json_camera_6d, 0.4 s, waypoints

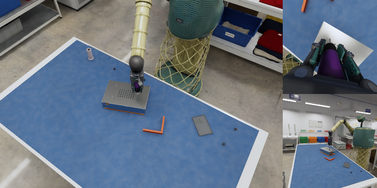R -26 -39 1437, 1 59 81, -100 1 0, 34. Base. Camera 2132, -1 -59 -81
{"arm": {"position": [-0.026, -0.039, 1.437], "rotation": [0.005, 0.806, -0.592, -1.000, 0.007, 0.001], "gripper": 0.034}, "base": [0.000, 0.000, 0.000]}

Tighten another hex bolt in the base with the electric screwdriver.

{"arm": {"position": [-0.026, -0.036, 1.442], "rotation": [0.005, 0.806, -0.592, -1.000, 0.005, -0.002], "gripper": 0.025}, "base": [0.000, 0.000, 0.000]}
